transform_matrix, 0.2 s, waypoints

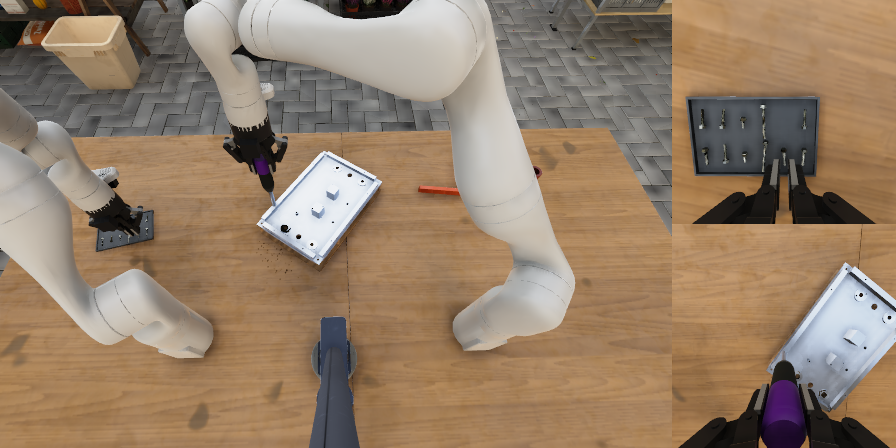R 388 153 227, -1 0 -100, 0 -100 0, 31. L 333 531 44, -1 0 -100, 24 -97 0, 8. Camera -94 -2 808, 49 -1 -87, -2 -100 0
right matrix: 1.000 -0.002 -0.009 0.388 -0.002 -1.000 0.005 0.153 -0.009 -0.005 -1.000 0.227; gripper: 0.031
left matrix: 0.971 0.239 -0.005 0.333 0.239 -0.971 0.001 0.531 -0.005 -0.003 -1.000 0.044; gripper: 0.008

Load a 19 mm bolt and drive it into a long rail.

right matrix: 1.000 -0.002 -0.008 0.388 -0.002 -1.000 0.007 0.153 -0.008 -0.007 -1.000 0.220; gripper: 0.000
left gripper: 0.009
